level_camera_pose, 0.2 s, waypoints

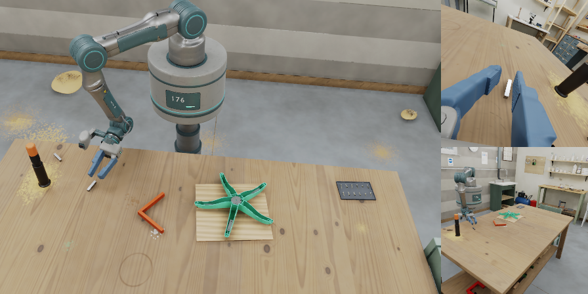R -445 1223 1066, -34 30 -89, -94 -6 34, 26. Base. Camera 1283, 4 70 71, 100 -6 0
R389806516466530411406494534026 B500500500

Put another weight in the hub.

R387809516463530412407493537026
